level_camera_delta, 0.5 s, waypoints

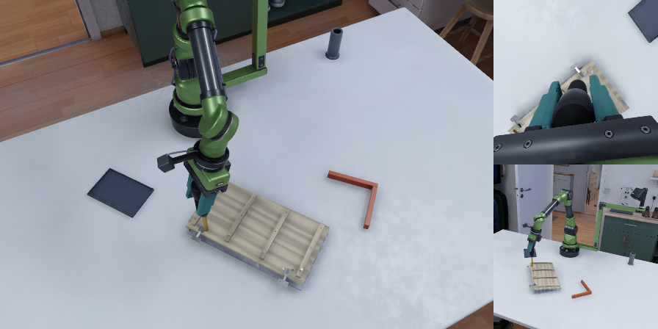R -106 786 477, -25 96 -14, -53 -1 85, 39. Camera 967, 0 81 59, 100 0 0

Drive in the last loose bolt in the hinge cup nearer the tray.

R507499491509500506461
